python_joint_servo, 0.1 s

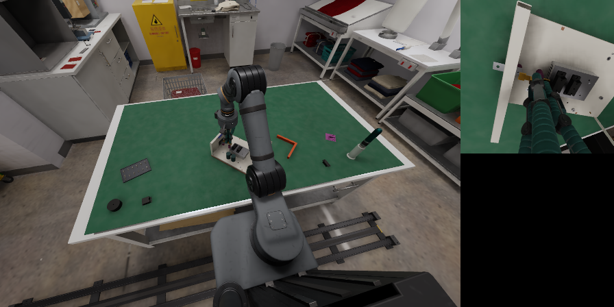R joints 3 -10 35 100 -15 52 -21, 594 33 76, -1 -1 -100, 25 -97 0, 10. Torso joints 681. Base. Camera 13 153 747, 58 -13 -80, -22 -98 0
arm.servo_j([0.059, -0.177, 0.613, 1.752, -0.253, 0.912, -0.374])
arm.gripper.move(0.010)
torso.move(0.681)
base.move(0.000, 0.000, 0.000)

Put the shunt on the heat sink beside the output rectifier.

arm.servo_j([0.060, -0.177, 0.620, 1.758, -0.246, 0.894, -0.373])
arm.gripper.move(0.007)
